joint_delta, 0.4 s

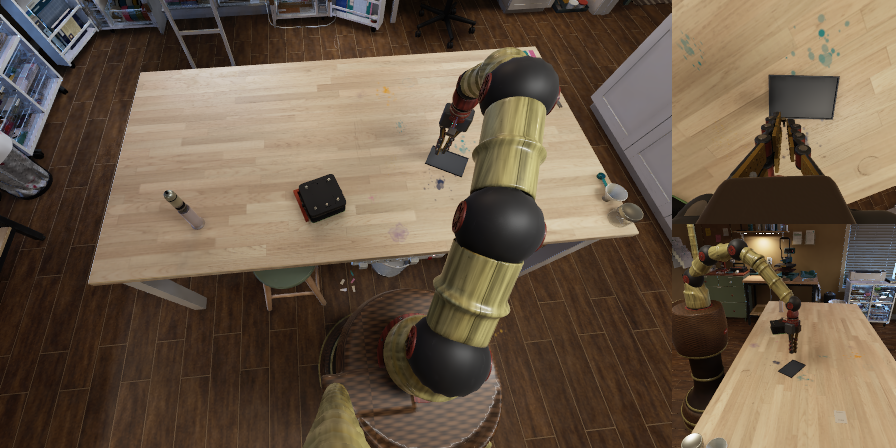R joints 21 49 21 63 0 47 6, 711 -266 96, 0 -1 -100, -45 -89 1, 8. Torso joints 271. Base. Camera 41 181 980, 41 -4 -91, -9 -100 0

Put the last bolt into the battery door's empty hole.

R432422531580506476655498 B500500500
